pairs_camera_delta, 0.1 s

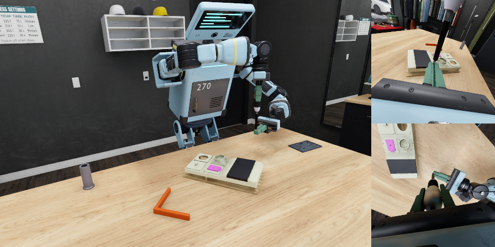R 329 -117 1000, 5 95 31, 26 -31 91, 34. L 345 40 1059, -72 40 -57, -67 -20 71, 2. Base. Camera 1294, -5 -95 -31

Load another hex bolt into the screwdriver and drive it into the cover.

R: position x=+0 y=-1 z=+0 grip=-34 | L: position x=-1 y=-2 z=+0 grip=-1 | base forward=+0 left=+0 turn_left=+0.0
